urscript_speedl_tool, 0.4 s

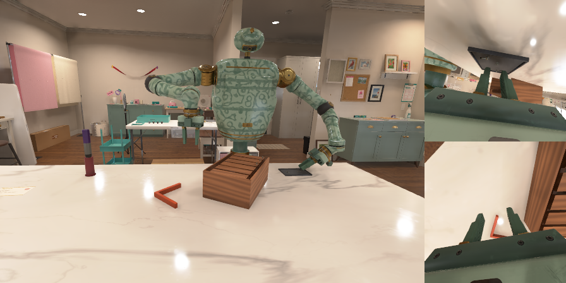R -95 230 975, 0 100 0, 97 0 -24, 48. L 498 383 1098, -79 61 1, -1 0 -100, 22. Base. Camera 417, 1 23 97, 100 -2 0

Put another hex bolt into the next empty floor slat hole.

speedl(in_tool([0.000, 0.000, 0.000, 0.00, 0.00, 0.00]), a=5) # right
rq_move(144) # right
speedl(in_tool([0.012, 0.000, 0.011, 0.00, 0.00, 0.00]), a=5) # left
rq_move(227) # left
set_base([0.000, 0.000, 0.000])
